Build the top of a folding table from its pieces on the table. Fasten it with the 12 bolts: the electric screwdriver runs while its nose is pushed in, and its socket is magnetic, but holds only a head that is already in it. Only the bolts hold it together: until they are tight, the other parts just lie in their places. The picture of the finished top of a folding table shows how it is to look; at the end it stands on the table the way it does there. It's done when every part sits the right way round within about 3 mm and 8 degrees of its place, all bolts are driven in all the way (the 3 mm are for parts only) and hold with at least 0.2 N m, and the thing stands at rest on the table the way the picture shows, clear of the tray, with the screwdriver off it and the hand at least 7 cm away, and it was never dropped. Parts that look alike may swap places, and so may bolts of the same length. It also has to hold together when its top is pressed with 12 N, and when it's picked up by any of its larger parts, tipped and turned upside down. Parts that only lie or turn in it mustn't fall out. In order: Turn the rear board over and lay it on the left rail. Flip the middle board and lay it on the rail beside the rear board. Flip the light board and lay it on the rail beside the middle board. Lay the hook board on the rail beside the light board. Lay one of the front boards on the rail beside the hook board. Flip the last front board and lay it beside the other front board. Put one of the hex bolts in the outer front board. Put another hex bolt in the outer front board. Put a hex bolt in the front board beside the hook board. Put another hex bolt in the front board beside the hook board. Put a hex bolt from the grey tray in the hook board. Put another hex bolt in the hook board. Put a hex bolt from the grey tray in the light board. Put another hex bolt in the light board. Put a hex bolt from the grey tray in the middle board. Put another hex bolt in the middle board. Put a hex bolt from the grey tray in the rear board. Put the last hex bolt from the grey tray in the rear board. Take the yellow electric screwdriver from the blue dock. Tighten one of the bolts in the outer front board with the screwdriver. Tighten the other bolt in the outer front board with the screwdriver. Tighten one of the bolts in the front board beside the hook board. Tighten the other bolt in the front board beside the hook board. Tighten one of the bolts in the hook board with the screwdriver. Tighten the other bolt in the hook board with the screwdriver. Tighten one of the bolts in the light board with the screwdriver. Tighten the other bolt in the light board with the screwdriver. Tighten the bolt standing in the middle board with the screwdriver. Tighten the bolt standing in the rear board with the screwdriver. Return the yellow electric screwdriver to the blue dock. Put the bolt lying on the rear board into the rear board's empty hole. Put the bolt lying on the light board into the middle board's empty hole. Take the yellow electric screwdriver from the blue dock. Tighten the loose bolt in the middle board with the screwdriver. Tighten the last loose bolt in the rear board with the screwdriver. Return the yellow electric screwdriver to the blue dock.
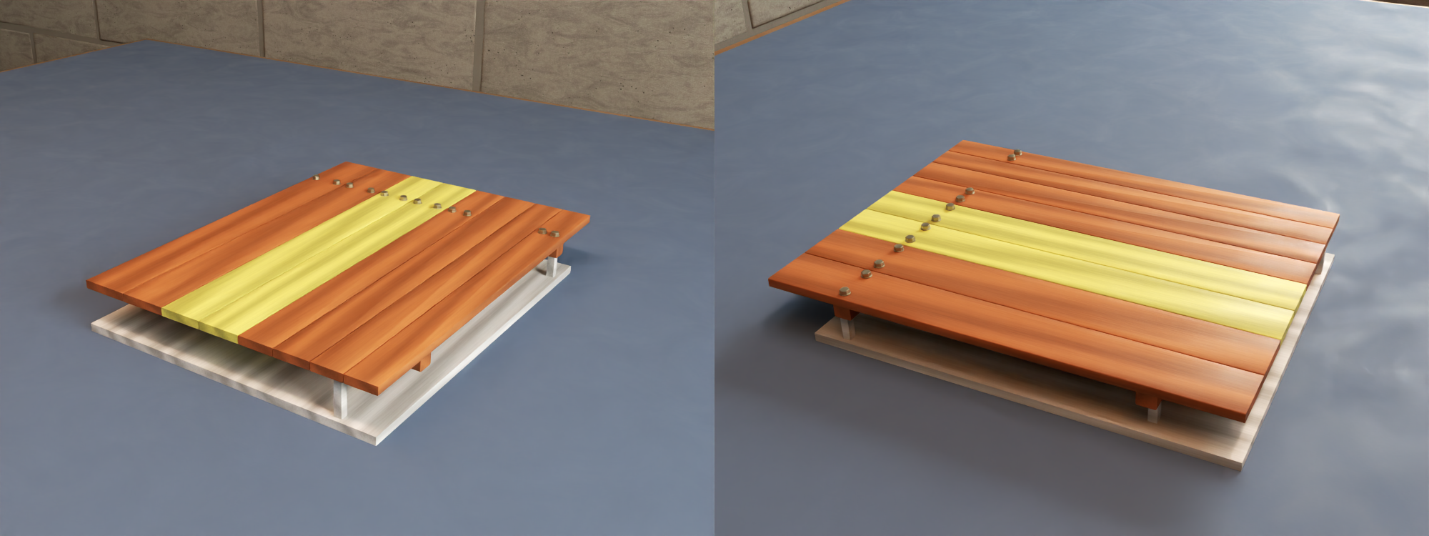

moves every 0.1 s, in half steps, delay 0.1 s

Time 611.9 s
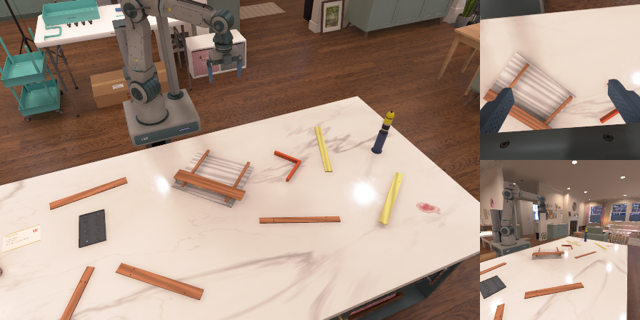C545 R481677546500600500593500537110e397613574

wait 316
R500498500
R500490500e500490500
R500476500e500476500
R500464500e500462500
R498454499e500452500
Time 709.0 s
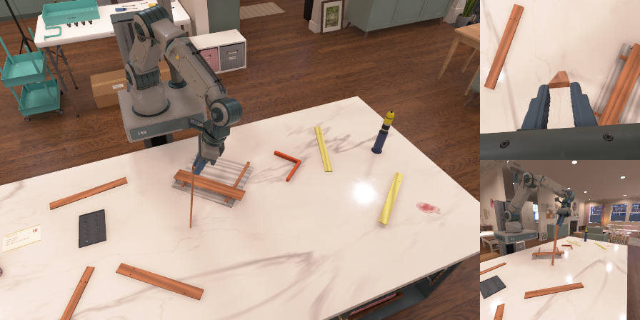C545 R460684423456589495488500599023e434598488

R572534510499498504500
R588528513
R592528512500500494500
R595532511501500490500
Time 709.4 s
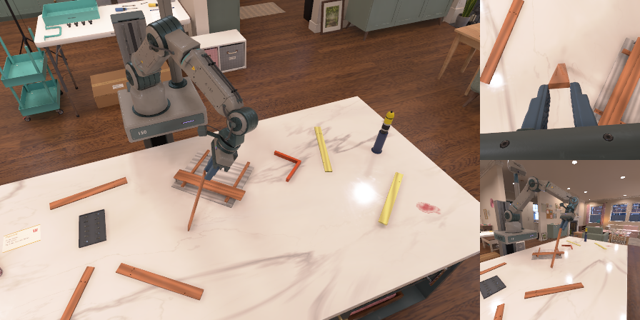C545 R472691425451587494487499599023e443605486

R595536511501500488500
R592540512502500486500
R588548513502500486500
R583554514502500486500
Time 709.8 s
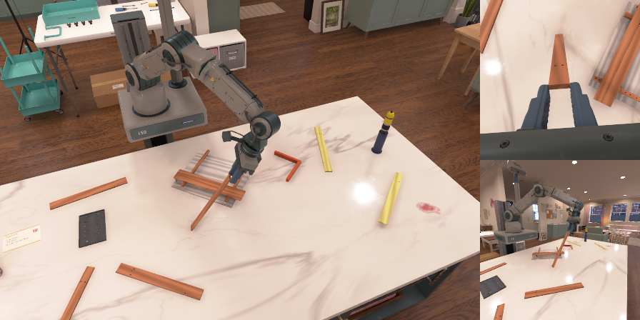C545 R492699427458591495487499599024e453616483

R582560511500500485500
R581566509501500484500
R577572508501500482500
R571576506501500482500
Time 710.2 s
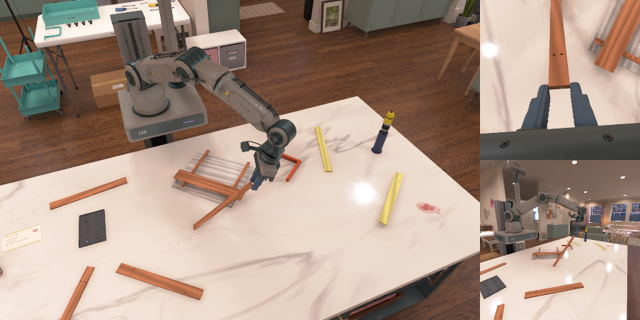C545 R509711430467594496487500599024e461629482

R563578506501500482500
R557582506503500482500
R548584506503498482500
R541588508501498482500
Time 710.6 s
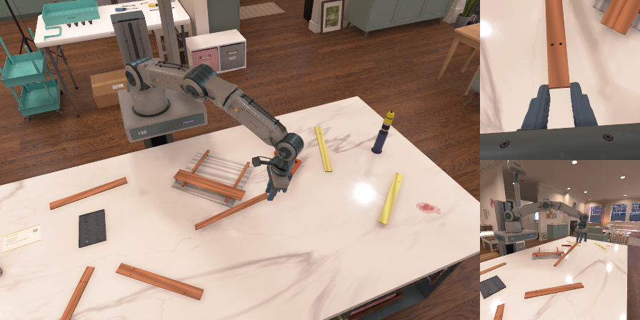C545 R523727431479598498487500599023e466643481

R533592508501500482500
R525588507501500484500
R520574504502500486500
R514554502501500490500
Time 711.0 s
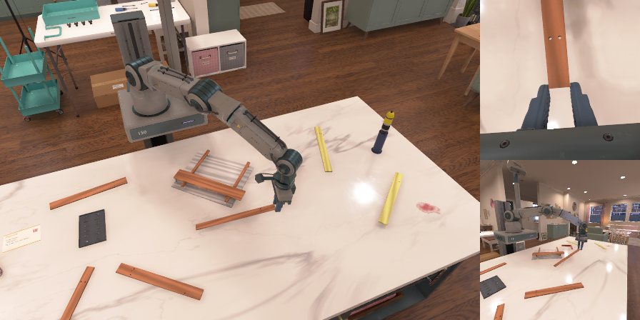C545 R530746433491600499487500599023e468654479

R506540500500500492500
R504534499500500494500
R503532497502500494500
R503532497501500496500
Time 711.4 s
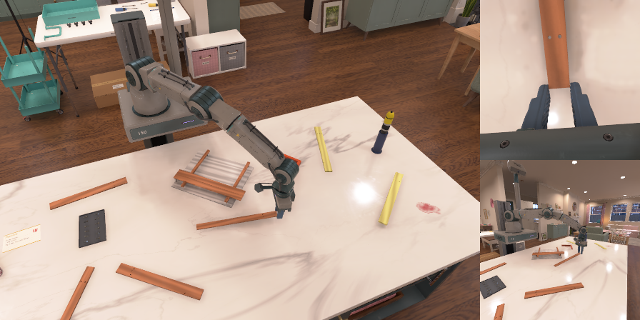C545 R532756433497600499487500599023e468660478

R505530497499500496500
R504522501499500496500
R502510501
hold
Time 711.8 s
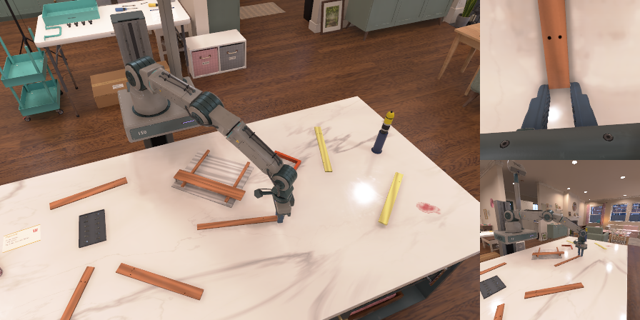C545 R533762433500600500487500599023e468665478

hold
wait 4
R500500500500500500515
R500500500500500500508
hold
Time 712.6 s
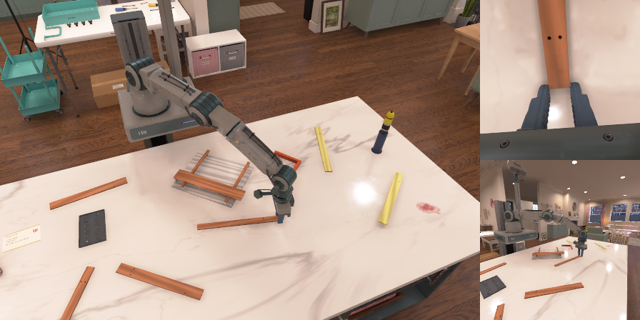C545 R533762433501600500487500599027e468665478

hold
R498496501500500500505
R496484501
R490472499500500500507
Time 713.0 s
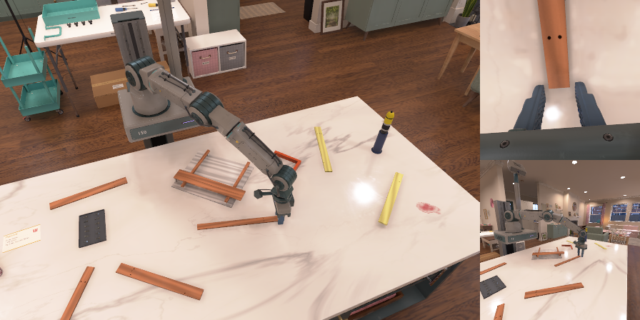C545 R533762433501600500487500599036e468665478

R474464495
R452470494
R429480492e454428470
R417490491
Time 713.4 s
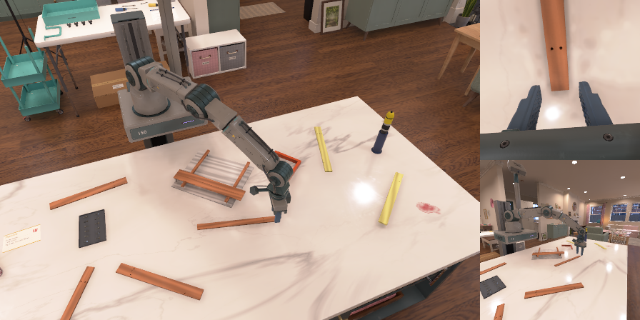C545 R528756432501600500487500599043e464654475

R420496489
R432498491
R452500494
R470500497
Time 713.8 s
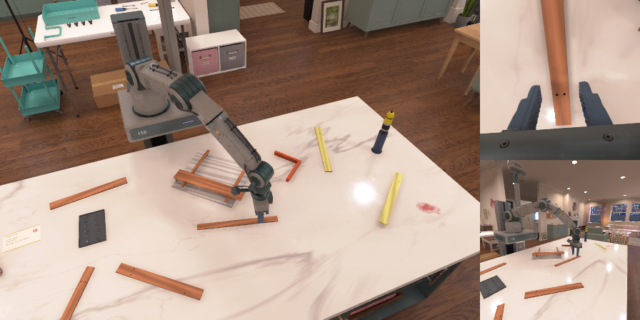C545 R512755430501600500487500599043e455642470

R487500501
hold
hold
R500500500
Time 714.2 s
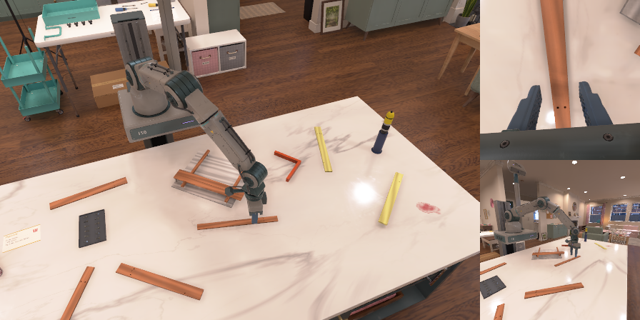C545 R508755430501600500487500599043e452640469

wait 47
R500500500500500500497
R498506499500500500509
R497516497499502502497
R497524497498502501500
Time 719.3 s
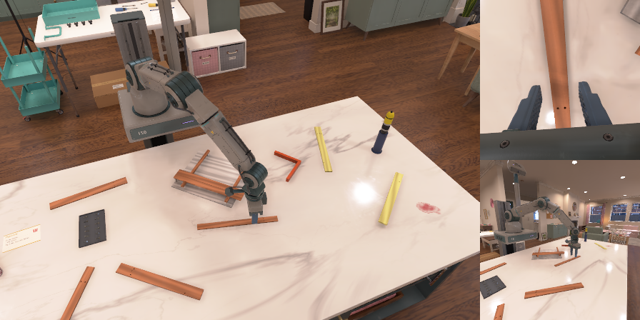C545 R508756430500600500487500599040e453641469

R498524499498500499497
R498522499
R498518499500500500497
R500512500
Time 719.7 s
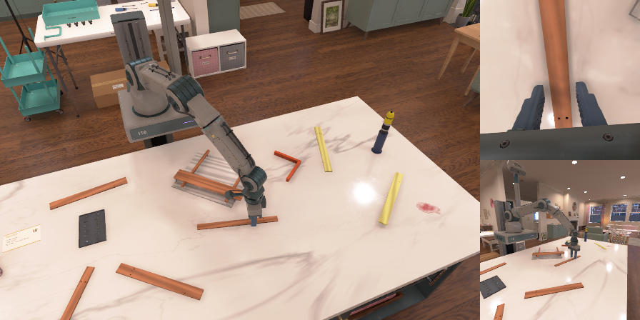C545 R507760429500600499487501599033e454644469

hold
R500502500
hold
hold
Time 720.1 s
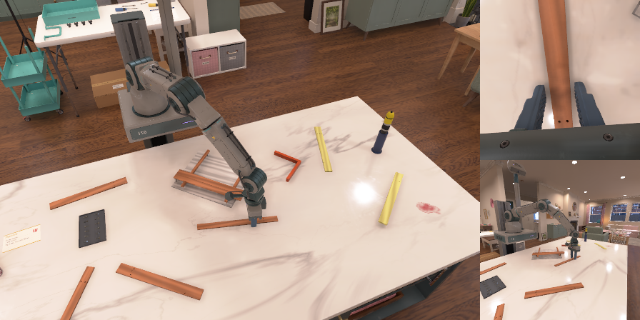C545 R508762429500600499487501599033e454645469

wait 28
R500500500500500500496
hold
R500500500500500500496
hold
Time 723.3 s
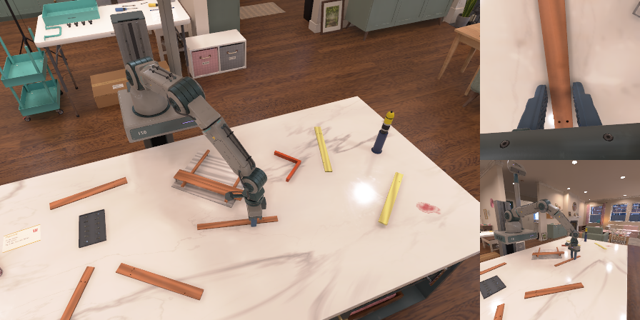C545 R508762429500600499487501599029e454645469

R500498500500500500496
hold
R500500500500500500496
hold
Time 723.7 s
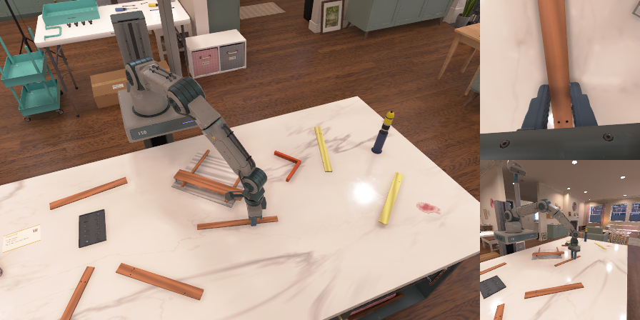C545 R508762429500600499487501599023e454645469

R500500500500500500496
R500498500500500500505
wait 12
R499492502
R499478502
R497458503500502500500
